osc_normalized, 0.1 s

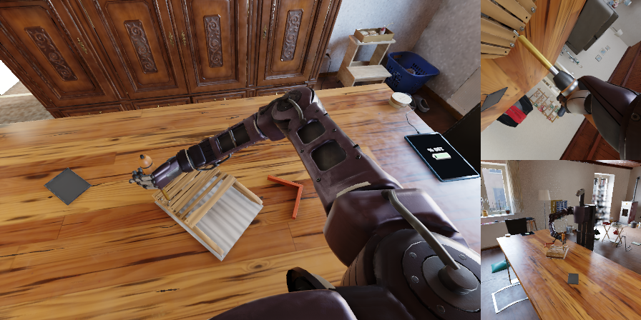R 524 87 205, 65 76 -8, -76 63 -17, 0, tips 15 59 95, 17 63 106, 4 35 102, -10 51 101, -20 78 90. Base. Head -24 53. Camera 120 -32 691, 55 -24 -80, -41 -91 0

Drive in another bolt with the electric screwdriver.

[0.000, 0.000, 0.000, 0.000, 0.000, 0.000, 1.00, 0.000, 0.000, 0.000, 0.000, 0.000, 0.000, 0.000, 0.000, 0.000, 0.001, -0.013, 0.001, 0.000, 0.000, 0.000, 0.000, 0.000, 0.000, 0.000, 0.000]
